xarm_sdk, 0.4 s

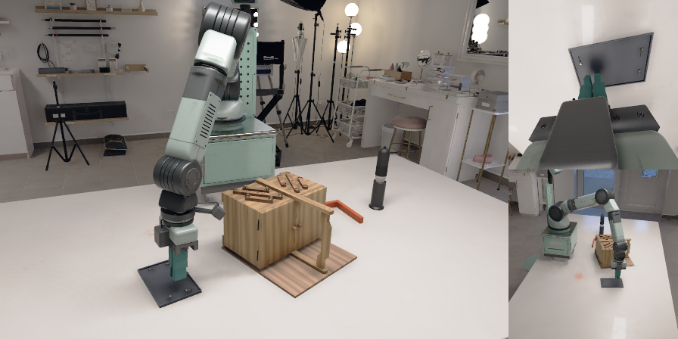R 454 -265 45, 2 -6 -100, -98 -21 0, 6. Camera 1160 -375 549, -87 35 -35, 37 93 2
arm.set_servo_cartesian([453.7, -264.6, 45.3, -179.7, -3.3, -78.0])
arm.set_gripper_position(56)

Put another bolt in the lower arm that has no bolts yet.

arm.set_servo_cartesian([463.2, -207.0, 121.2, -179.8, -14.6, -78.0])
arm.set_gripper_position(4)
